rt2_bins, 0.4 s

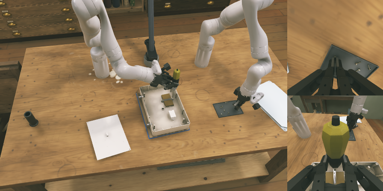R 346 57 181, -7 85 -52, 100 9 1, 33. L 454 421 28, -3 -2 -100, 48 -88 0, 2. Camera 1148 -214 1131, -61 8 -79, 14 99 0

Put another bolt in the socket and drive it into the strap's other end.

0 128 128 121 128 128 128 183 128 128 128 128 128 128 255
